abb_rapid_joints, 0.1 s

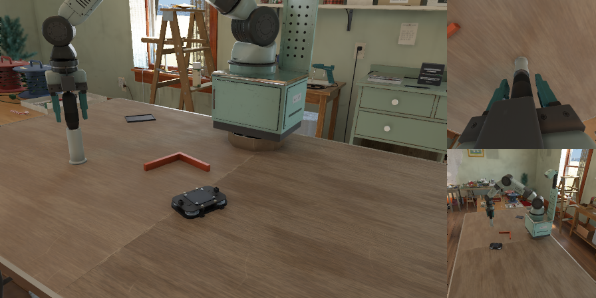R joints 30 53 -9 85 10 43 -102, 458 -352 139, 0 0 -100, 87 -50 0, 56. Camera 1023 478 414, -80 -48 -37, -52 85 3
MoveAbsJ [29.6,52.5,-8.6,84.8,9.7,43.3,-101.9], vmax, fine, tool0;
g_MoveTo 56.5;

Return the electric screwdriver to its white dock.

MoveAbsJ [29.6,52.0,-8.6,85.1,9.6,43.6,-101.9], vmax, fine, tool0;
